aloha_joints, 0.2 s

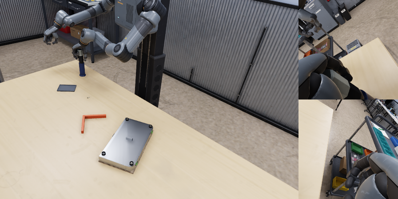R joints -23 60 0 116 33 -50 40, 460 -470 184, 0 0 -100, 97 -25 0, 2, tips 18 33 107, 25 60 109, 6 44 75, -13 40 67. L joints 43 6 -83 96 23 -59 34, 339 -242 142, -2 3 -100, -38 92 4, 54, tips 17 -11 123, 27 -82 124, 6 -82 124, -13 -40 66. Torso joints 773. Base. Camera 923 1168 848, -55 -60 -57, -77 63 9
[0.749, 0.112, -1.451, 1.674, 0.408, -1.038, 0.589, 0.57, 0.017, -0.011, 0.123, 0.027, -0.082, 0.124, 0.006, -0.082, 0.124, -0.013, -0.040, 0.066, -0.406, 1.053, 0.005, 2.021, 0.575, -0.879, 0.690, 0.02, 0.018, 0.033, 0.107, 0.025, 0.060, 0.109, 0.006, 0.044, 0.075, -0.013, 0.040, 0.067, 0.773, 0.000, 0.000, 0.000]

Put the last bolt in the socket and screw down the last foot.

[0.745, 0.110, -1.455, 1.663, 0.405, -1.028, 0.587, 0.57, 0.016, -0.011, 0.123, 0.026, -0.082, 0.124, 0.006, -0.082, 0.124, -0.013, -0.040, 0.067, -0.406, 1.053, 0.005, 2.021, 0.575, -0.879, 0.690, 0.02, 0.018, 0.033, 0.107, 0.025, 0.060, 0.109, 0.006, 0.044, 0.075, -0.013, 0.040, 0.067, 0.773, 0.000, 0.000, 0.000]
